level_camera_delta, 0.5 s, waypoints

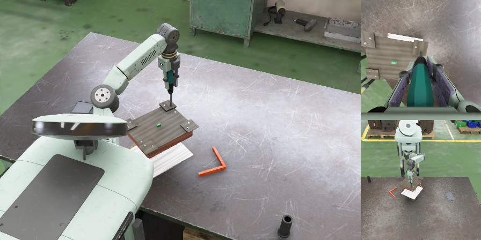R -59 1121 1413, 0 100 -2, 71 1 71, 27. Base. Camera 1448, -1 69 73, 100 1 0

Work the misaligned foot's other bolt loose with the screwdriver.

R500499500500500500474
